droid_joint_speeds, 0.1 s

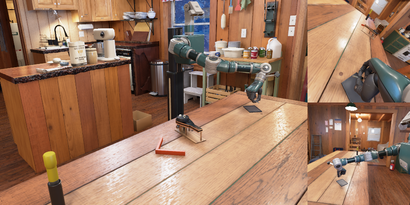R joints 71 5 -74 43 38 -109 136, 667 -111 54, 9 -2 -100, -20 -98 0, 0, tips 18 38 106, 19 54 107, 7 45 63, -10 43 56, -22 42 51. Torso joints 644. Base. Camera 1318 -1579 558, -70 65 -30, 69 72 -4

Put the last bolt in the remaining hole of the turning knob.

[0.25, 0.20, -0.10, -0.05, 0.04, 0.20, -1.18, 1.00, 0.000, 0.000, 0.000, 0.000, 0.000, 0.000, 0.000, 0.000, 0.000, 0.000, 0.000, 0.000, 0.000, 0.000, 0.000, 0.000, 0.000, 0.000, 0.00]
